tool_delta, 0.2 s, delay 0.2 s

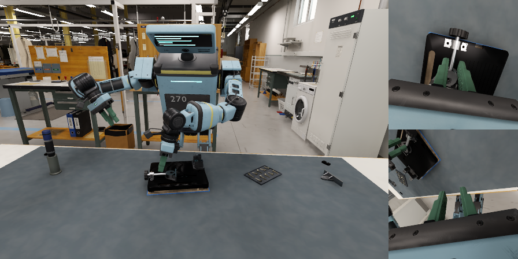R -375 301 952, 54 84 -4, -80 53 29, 28. L -129 431 759, -27 96 -5, -12 2 99, 19. Base. Camera 1271, 0 33 94, 100 -1 0

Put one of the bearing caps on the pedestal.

R513595467486506531500 L500500500 B500500500
